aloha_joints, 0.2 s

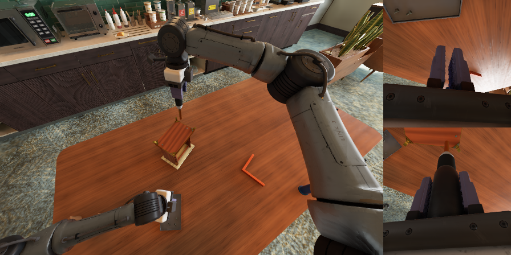R joints 106 31 -92 81 103 -98 4, 592 -169 455, 1 1 -100, 73 -69 0, 34. L joints 64 30 -97 128 55 -70 -25, 320 16 139, 3 -32 -95, 81 -55 21, 10. Torso joints 382. Base. Head -27 54. Camera 225 -33 762, 52 -27 -81, -45 -89 0
[1.120, 0.530, -1.700, 2.237, 0.953, -1.219, -0.439, 0.10, 1.849, 0.540, -1.598, 1.413, 1.792, -1.712, 0.071, 0.37, 0.382, 0.000, 0.000, 0.000, -0.471, 0.942]

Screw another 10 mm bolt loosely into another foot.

[1.020, 0.554, -1.726, 2.208, 0.923, -1.228, -0.318, 0.10, 1.851, 0.539, -1.598, 1.411, 1.792, -1.713, 0.070, 0.00, 0.382, 0.000, 0.000, 0.000, -0.473, 0.941]
